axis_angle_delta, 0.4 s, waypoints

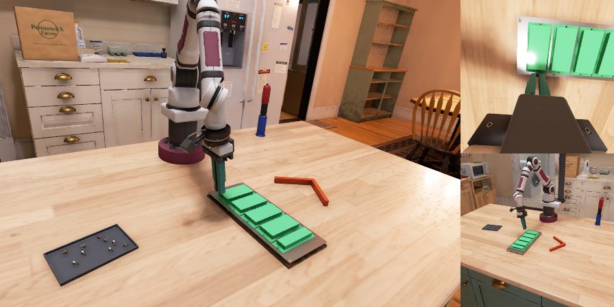R 339 -63 55, -1 16 -99, 100 1 0, 6. Camera 863 -447 431, -73 56 -39, 58 81 9

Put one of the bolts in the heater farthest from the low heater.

position: 0.0 0.1 -0.2; rotation: 0.47 -0.13 0.87 0.5; gripper: 0.0
